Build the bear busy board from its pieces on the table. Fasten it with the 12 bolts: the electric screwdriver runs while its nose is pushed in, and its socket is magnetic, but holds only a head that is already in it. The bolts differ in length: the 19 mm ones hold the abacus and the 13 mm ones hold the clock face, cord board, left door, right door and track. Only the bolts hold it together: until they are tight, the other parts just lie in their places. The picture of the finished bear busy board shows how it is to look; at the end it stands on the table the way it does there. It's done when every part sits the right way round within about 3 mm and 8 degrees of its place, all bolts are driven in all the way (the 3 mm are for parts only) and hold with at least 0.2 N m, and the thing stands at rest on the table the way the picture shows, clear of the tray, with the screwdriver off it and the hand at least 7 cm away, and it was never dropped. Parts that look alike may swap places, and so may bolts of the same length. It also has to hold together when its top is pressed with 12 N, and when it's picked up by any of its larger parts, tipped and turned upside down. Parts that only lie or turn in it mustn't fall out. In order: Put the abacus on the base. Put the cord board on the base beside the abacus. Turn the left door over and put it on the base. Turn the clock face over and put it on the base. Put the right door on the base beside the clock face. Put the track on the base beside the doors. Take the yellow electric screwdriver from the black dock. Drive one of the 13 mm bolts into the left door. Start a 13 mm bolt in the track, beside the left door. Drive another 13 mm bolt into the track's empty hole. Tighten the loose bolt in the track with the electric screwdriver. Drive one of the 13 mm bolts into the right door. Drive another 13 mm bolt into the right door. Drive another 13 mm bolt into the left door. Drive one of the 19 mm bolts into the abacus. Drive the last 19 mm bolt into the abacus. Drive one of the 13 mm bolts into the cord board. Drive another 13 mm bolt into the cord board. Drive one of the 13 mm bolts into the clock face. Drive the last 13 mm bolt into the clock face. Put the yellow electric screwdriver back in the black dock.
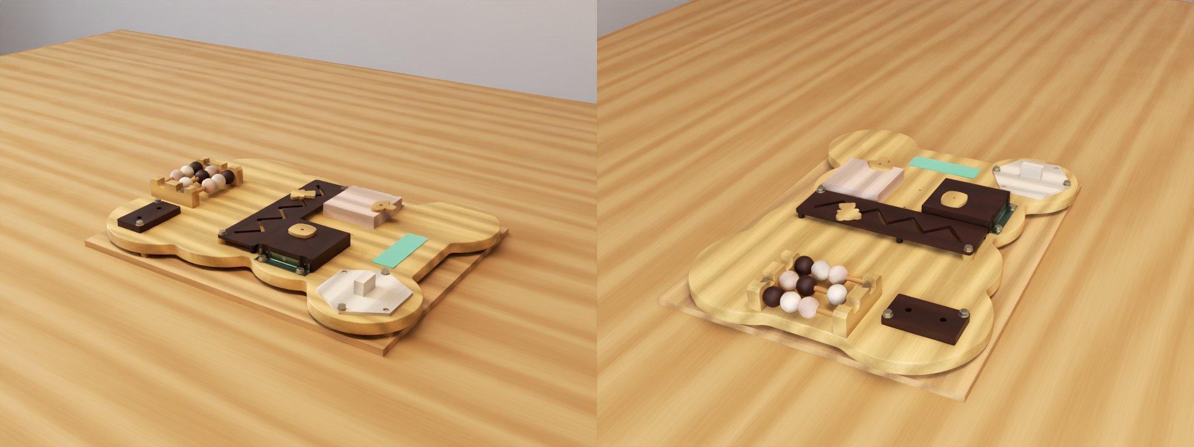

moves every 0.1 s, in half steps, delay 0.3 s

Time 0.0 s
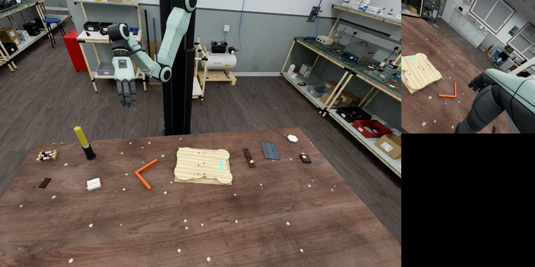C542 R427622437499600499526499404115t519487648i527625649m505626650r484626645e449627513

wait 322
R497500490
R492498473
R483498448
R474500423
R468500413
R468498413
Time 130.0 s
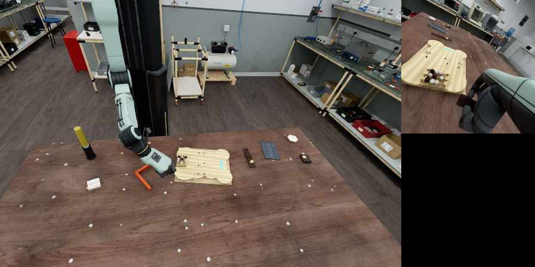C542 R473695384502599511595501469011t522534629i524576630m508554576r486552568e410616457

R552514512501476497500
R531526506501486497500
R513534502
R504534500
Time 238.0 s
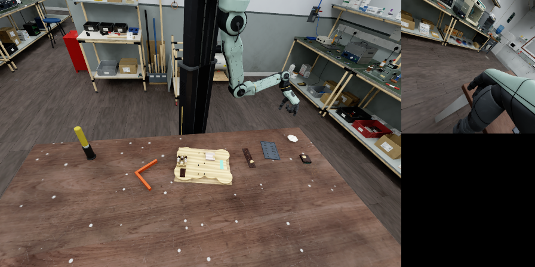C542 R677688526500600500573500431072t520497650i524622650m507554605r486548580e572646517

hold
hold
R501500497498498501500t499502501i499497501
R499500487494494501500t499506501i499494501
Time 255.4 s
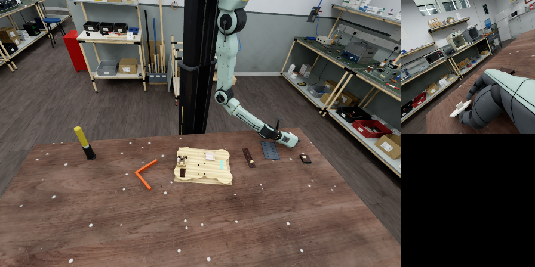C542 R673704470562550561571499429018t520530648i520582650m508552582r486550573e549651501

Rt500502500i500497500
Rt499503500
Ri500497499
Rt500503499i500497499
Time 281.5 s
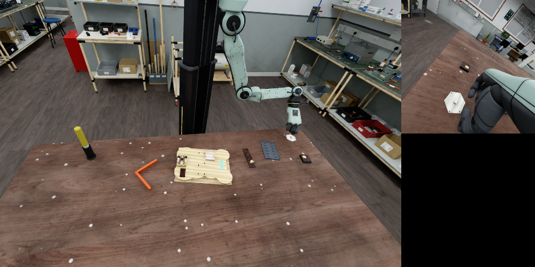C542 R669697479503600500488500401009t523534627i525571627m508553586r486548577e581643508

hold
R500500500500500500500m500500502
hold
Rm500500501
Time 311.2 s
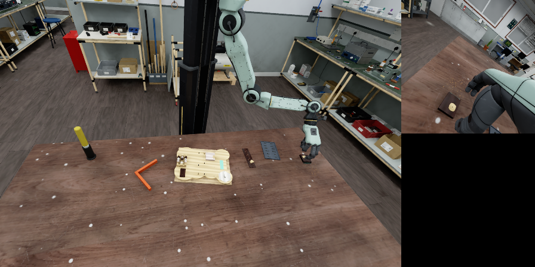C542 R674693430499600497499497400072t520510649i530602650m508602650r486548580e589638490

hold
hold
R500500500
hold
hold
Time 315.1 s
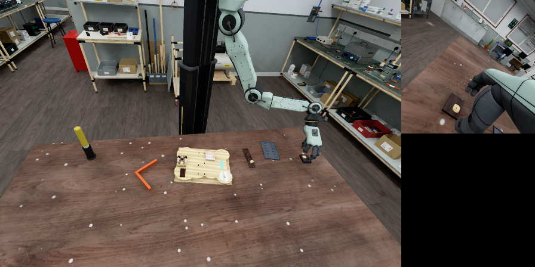C542 R677697429499600498499498400072t520510649i530602650m508602650r486548580e592636489

R504528498
R499518498
R499510498
R500506500500498500500
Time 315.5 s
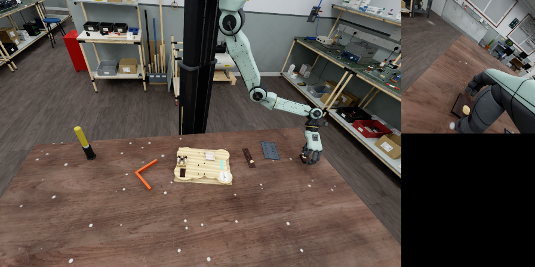C542 R680705428499600498499498400072t520510649i530602650m508602650r486548580e596633488

hold
hold
hold
hold
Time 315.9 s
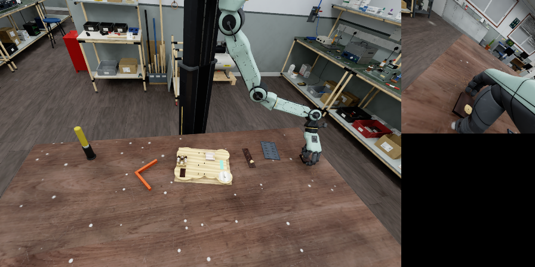C542 R680706428499600498500498400072t519510649i530602650m508602650r486548580e596633488

Rt500502500i500498500m500498500
Rt500505500i500495500m500495500
Rm500495500
Ri500495500m500495500
Ri500495500m500495500
Rt500505500i500495500m500495500
Ri500495500m500495500
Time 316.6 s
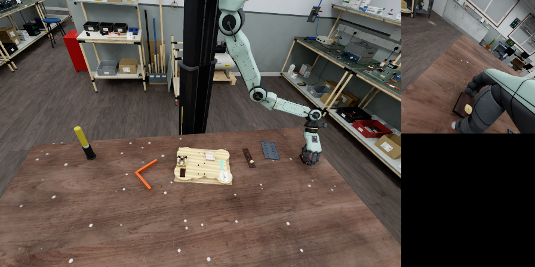C542 R680706428500600498500498400067t519511649i530597650m508597650r486548580e596633488

Ri500495500m500501500
Rt500505500i500495500m500502500
Rt500505500i500495500
Rt500506500i500495500
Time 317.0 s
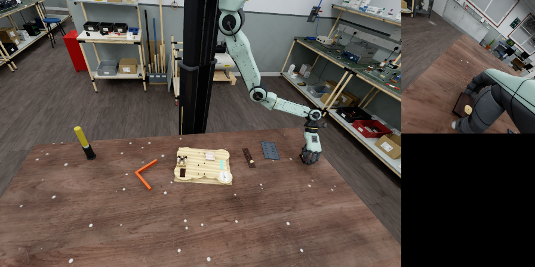C542 R680706428500600498500498400059t519513649i530591650m508592650r486548580e596633488

Rt500502500i500499500m500499500
Rt501506499i500498499m500497499r500500499
Rt501509499i500497499m500496499r500500496
hold
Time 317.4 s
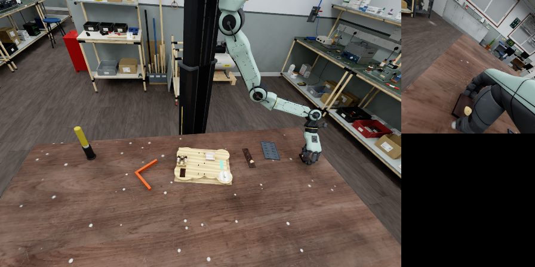C542 R680706428500600498500498400058t519513649i531587650m508594650r486548580e596633488

Rt501509500i500496500m500497500r500500496
Rt501509500r500500497
Ri499495500m500498500r500500497
Rt501510500i499494499m500498500r500501497
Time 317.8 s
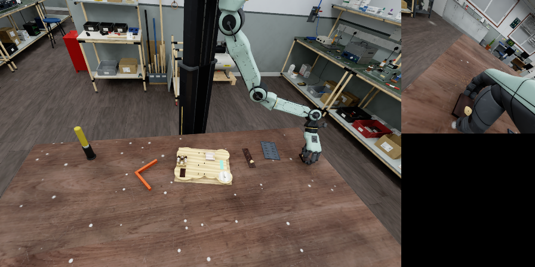C542 R680706429499600498500498400055t519514648i531587650m508590649r486548576e596633488

Rr500501497
Rr500501497
Rr500501497
Rr500501498
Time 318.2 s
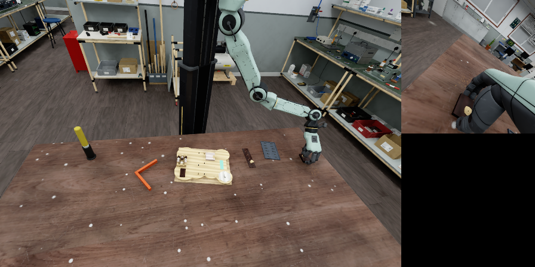C542 R680706428500600498500498400054t519515649i531587650m508588649r486549572e596633488

Rr500501499
hold
hold
hold
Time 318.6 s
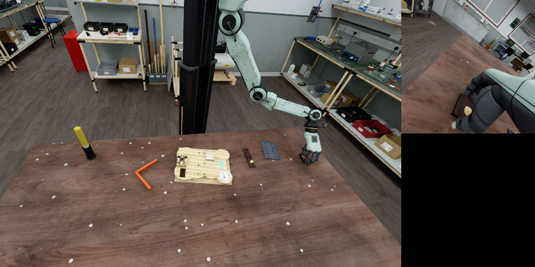C542 R680706428500600498500498400054t519515649i531586650m508588650r486551568e596633488

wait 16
R497500499
R499488498
R499468498
R497446499
R482440496t501509499
R455450488
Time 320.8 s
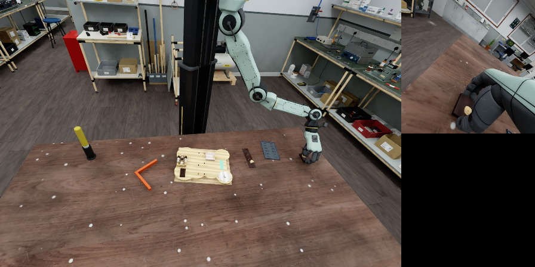C542 R680702428499600498500498400053t519515649i531587650m508589650r486551568e595634488

R431464483i499493499
R415474483m500498499
R405482481500502500500
R403484481
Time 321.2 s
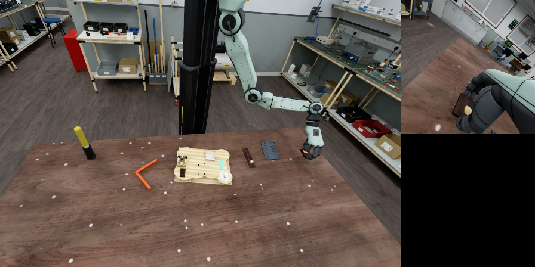C542 R671691426500600497500497400053t519516649i531587650m508589650r486551568e586639489

R402484479
R402486476
R403486478
R401486482
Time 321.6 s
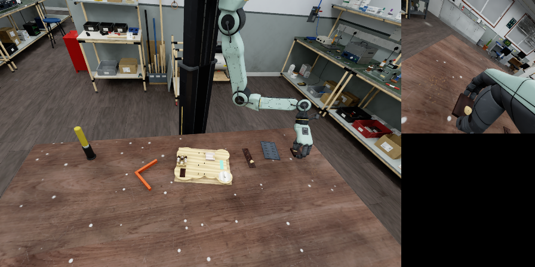C542 R649686422500600497499497400053t519516649i531587650m508589649r486551568e570646492

R401486482
R402484483
R402484483501502502500
R401484482
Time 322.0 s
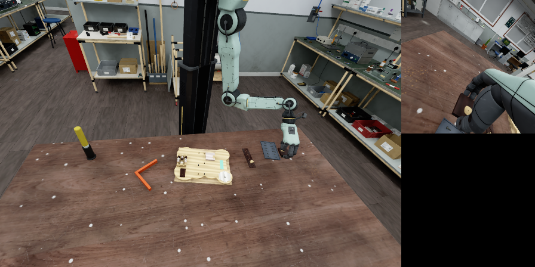C542 R627683417500600497499497400053t519516649i531587650m508589649r486551568e555650496

R402486479
R403486478
R406488479
R403494478
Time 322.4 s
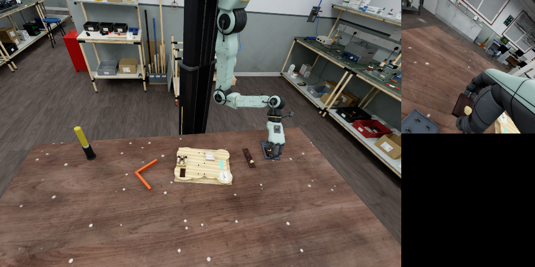C542 R605679413500600498499498400053t519516649i531587650m508588649r486551568e545652502

R401500477
R402508476
R406516474
R407522476
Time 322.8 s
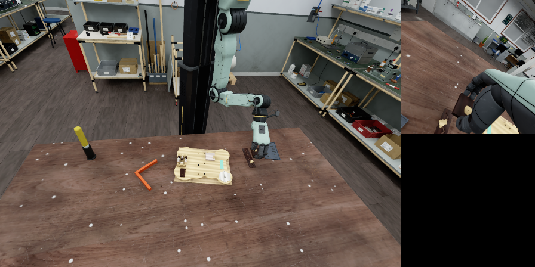C542 R583678409500600498499498400053t519516649i531587650m508588649r486551568e539652509

R407524476
R406524474
R406524474
R406524474
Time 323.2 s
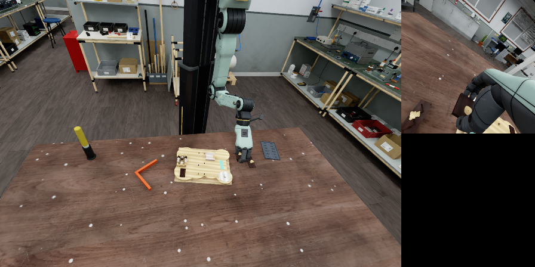C542 R562682403500600498499498400053t519516649i531587650m508588649r486551568e539652513

R409522475498500501500
R412520477
R424522482
R453532489
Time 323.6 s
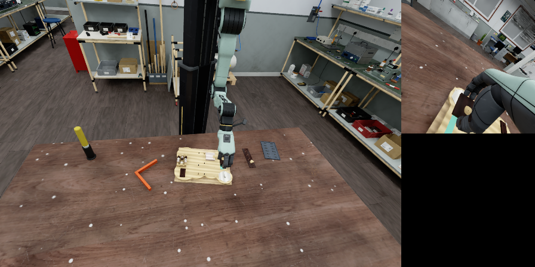C542 R541688398500600498499498400053t519516649i531587650m508588649r486551568e540652512

R477538492
R491538496
R497530499
hold
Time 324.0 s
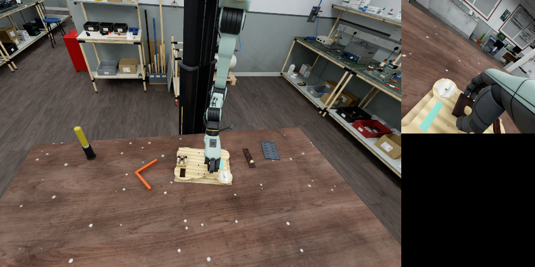C542 R529694395500600498499498400053t519516649i531587650m508588649r486551568e540652509

hold
hold
hold
hold
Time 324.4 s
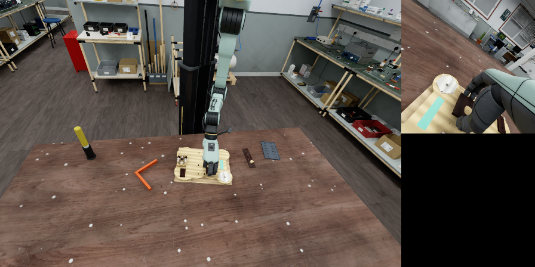C542 R529698395500600498499498400053t519516649i531587650m508588649r486551568e540652509

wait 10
R502504499
R502510495497504499500
R502512495497506499500
R501510497
hold
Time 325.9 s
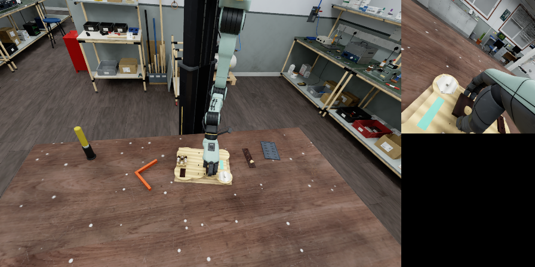C542 R529699394500600497498497400053t519516649i531587650m508588649r486551568e541652510

R498502501
R496502500
R496500497
R498500496t500509500
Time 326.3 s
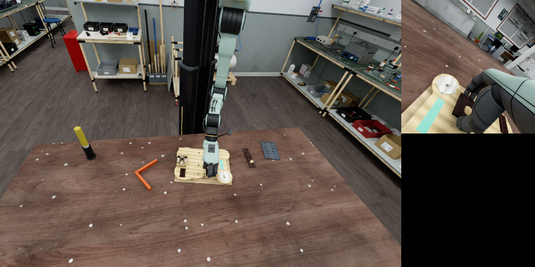C542 R529700394500600497496497400053t519516649i531587650m508589649r486551568e541652510

R500500496
R503500496t500509499m500499500
R504502498
R504502500
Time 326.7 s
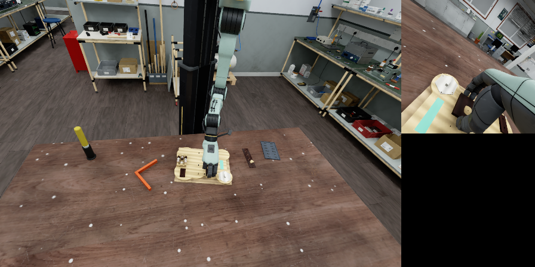C542 R529700393500600497496497400053t520515649i531587650m508588649r486551568e540652509

hold
R501502502
R499502503
R496502502t502509500
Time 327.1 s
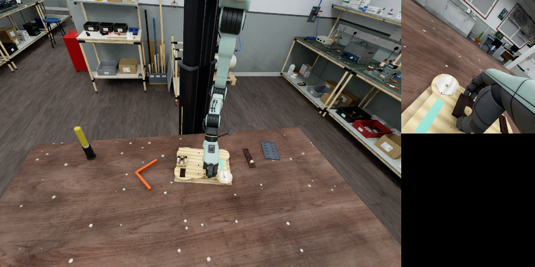C542 R529701393500600497496497400053t518515648i530586650m508588649r486551568e540652509

hold
R497504499
R499504498
hold
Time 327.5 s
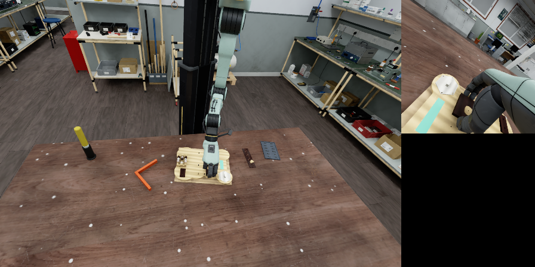C542 R529701393500600497496497400053t519516649i530587650m508589649r486551568e540652509

hold
R500502500
hold
hold
hold
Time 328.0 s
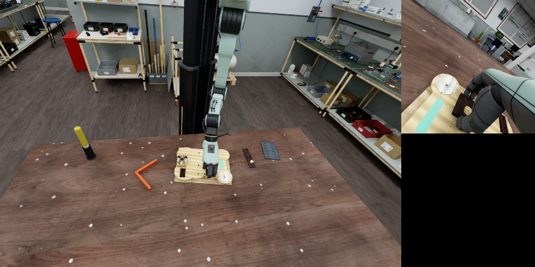C542 R529701393500600497496497400053t519515649i530587650m508589649r486551568e540652509

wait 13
Rt500509500
hold
hold
Rt500504500i500497500m500499500
Rt500500499i500501500m500501500
Rt500499500
Rt500499500m500501500
Rt500499500i500501500m500501500
Rt500498500i500502500m500502500
Rt500494500i500506500m500506500r500500501
Rt500495500i500508500m500506500r500498506
Ri500507499m500505500r500499506
Rt500498500r500499507
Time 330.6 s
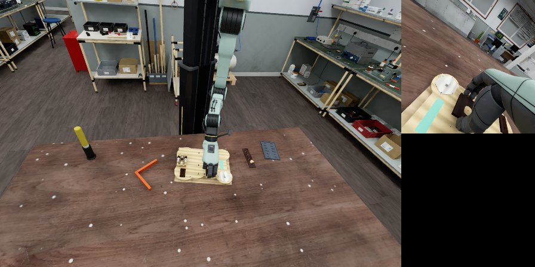C542 R529701393500600497496497400057t519514649i531590651m509591650r486551568e540652509

Rr500499506
hold
Rt500499500
Rr500500501
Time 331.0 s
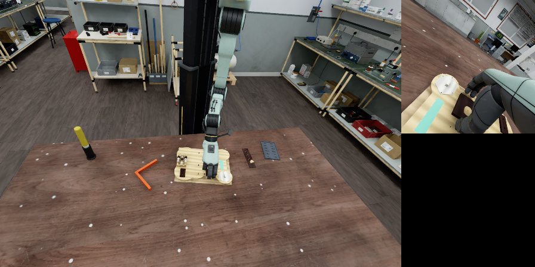C542 R529701393500600497496497400067t519511649i531597650m509597650r486549576e540652509

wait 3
Rt500499500
Rt500500499
Rt500500499
Rt501500500
hold
Rt500500501
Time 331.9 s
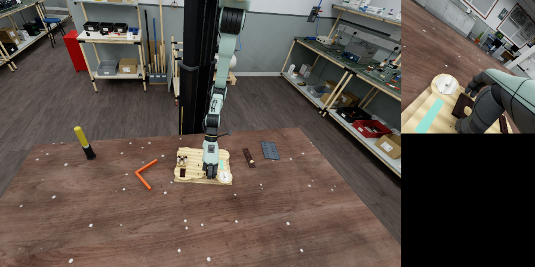C542 R529701393500600497496497400067t519511648i531598650m509597650r486548580e540652509

hold
hold
hold
Rt500501500
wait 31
Rt500501499
hold
hold
Rt500502500
hold
hold
Rt500501501
Rt500501501
hold
hold
hold
hold
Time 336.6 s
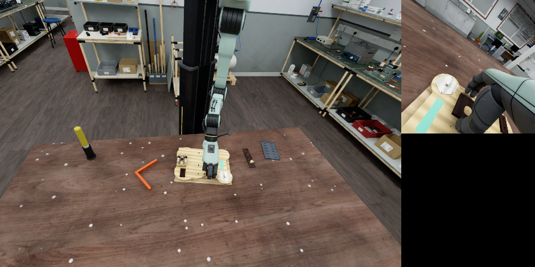C542 R529700393500600497496497400066t519512649i531598650m509597650r486548580e540652509

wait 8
Rt500500499
R500500500t500500499
R500490500
R502474499t500500501
R500460500
R499452498t500502500
R500458500t500503500
R501470502
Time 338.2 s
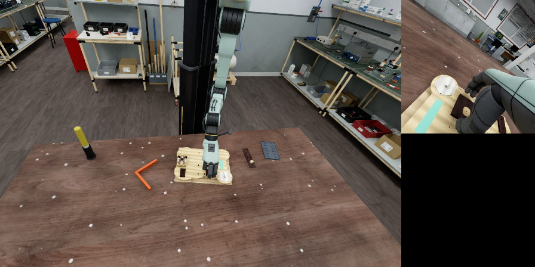C542 R529697393500600497496497400066t519512649i531598650m509597650r486548580e540652509

R501484502
hold
hold
hold
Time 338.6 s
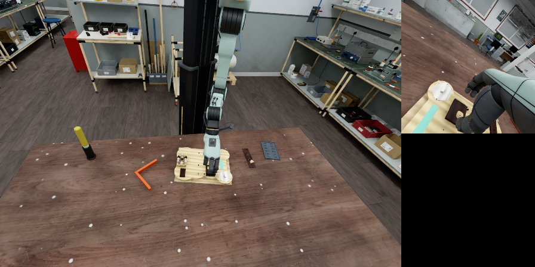C542 R529689393500600496496496400064t520514649i531598650m509597650r486548580e540652508

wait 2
Rt500499500i500502501m499498500
Rt500492501i497510502m498482492
Rt500482501i494515502m498465473
Rt500478500i493521499m500462452
Rt500482498i493517497m501476453
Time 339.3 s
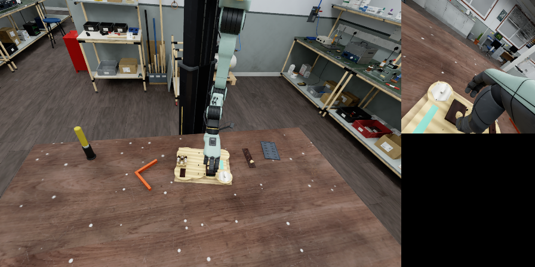C542 R529688394500600497496497400064t520514649i531599650m508595649r486548580e540652507

Rt500490498i494510497m501491474
Rm501497492
Rm500500495
Rt500499500
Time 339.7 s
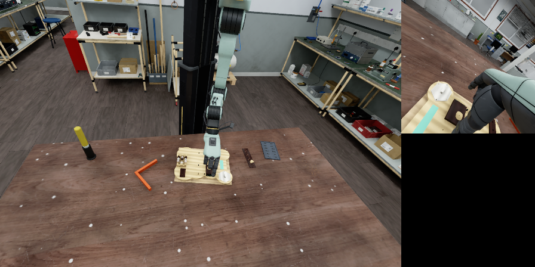C542 R529688394500600497496497400079t519490648i522624649m507553597r486548580e540652507

hold
hold
hold
hold
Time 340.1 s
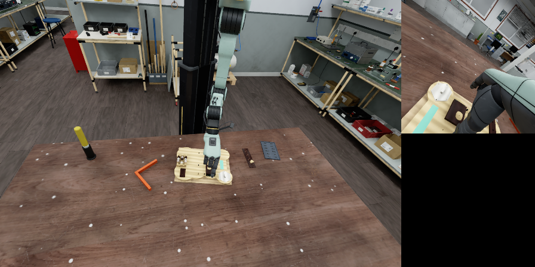C542 R529688394500600497496497400083t519487648i519625648m507553590r486548580e540652508

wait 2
R502500499t500503501i500499501
R514502504502494499500t500506501i500495501
R530504513502488499500t500509501i500493501
R549508523502480499500t500510500i500491501
R565510531502472499500t500510500i500490501
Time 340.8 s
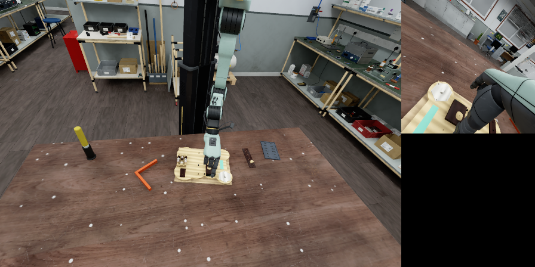C542 R530689394500600497498497400078t520490648i519622649m507553590r486548580e540652507

R574510535504466498500t500511500i500490500
R578512537503464496500t500510500i500490500
R579514536504464495500t500510496i500490496
R582514537505464497500t500510489i500490491
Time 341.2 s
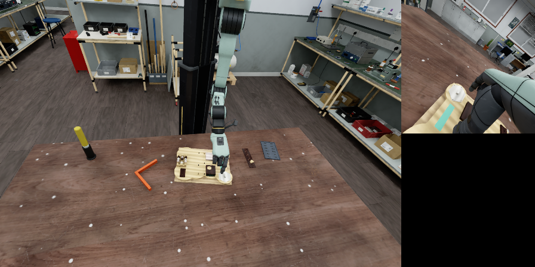C542 R544691400501600499518499402059t520503649i519610650m507553590r486548580e541652513

R583512534504464498500t501510484i501490486
R582510533504464495500i502492487
R577510533504464495500t502505490i502496492
R568510529504464495500t501503495i501497494
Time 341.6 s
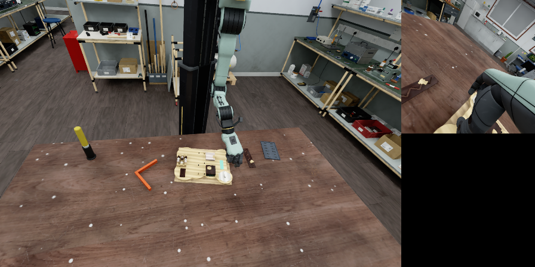C542 R562694408502600502544501410037t520518638i520595641m507553590r486548580e540652516

R553508521504464495500
R535504513504464495500t501501499i500499498
R523504508504464495500
R514504504503464496500t500500499
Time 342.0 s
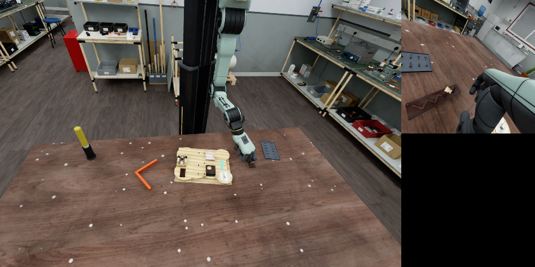C542 R577696415502600505567503426029t522523629i522589630m507553590r486548580e539652514

R510504501503464496500t499500500
R511504503505464497500
R511506503504466498500
R511504503504466498500
